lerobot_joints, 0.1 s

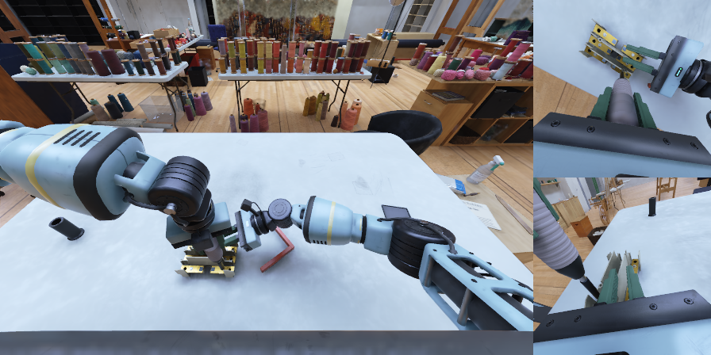R joints 79 15 -90 80 135 -36 95, 411 144 93, -25 91 -33, 97 26 0, 17. L joints 126 36 -109 130 -88 75 -69, 352 129 195, 0 1 -100, 32 -95 -1, 36. Torso joints 447. Base. Head 0 45. Camera 171 0 603, 71 0 -71, 0 -100 0
{"right_j1.pos": 79.0, "right_j2.pos": 15.1, "right_j3.pos": -89.6, "right_j4.pos": 79.6, "right_j5.pos": 134.5, "right_j6.pos": -36.2, "right_j7.pos": 94.5, "right_grip.pos": 15, "left_j1.pos": 126.3, "left_j2.pos": 35.8, "left_j3.pos": -109.4, "left_j4.pos": 129.8, "left_j5.pos": -87.9, "left_j6.pos": 74.5, "left_j7.pos": -69.5, "left_grip.pos": 33, "t1.pos": 446.9, "forward.pos": 0.0, "left.pos": 0.0, "turn_left.pos": 0.0, "pan.pos": 0.0, "tilt.pos": 45.1}

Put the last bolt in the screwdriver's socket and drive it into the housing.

{"right_j1.pos": 79.2, "right_j2.pos": 15.1, "right_j3.pos": -90.1, "right_j4.pos": 79.5, "right_j5.pos": 134.1, "right_j6.pos": -35.9, "right_j7.pos": 94.8, "right_grip.pos": 15, "left_j1.pos": 126.3, "left_j2.pos": 35.9, "left_j3.pos": -109.4, "left_j4.pos": 129.6, "left_j5.pos": -87.7, "left_j6.pos": 74.7, "left_j7.pos": -69.8, "left_grip.pos": 0, "t1.pos": 446.7, "forward.pos": 0.0, "left.pos": 0.1, "turn_left.pos": 0.0, "pan.pos": -0.1, "tilt.pos": 45.1}
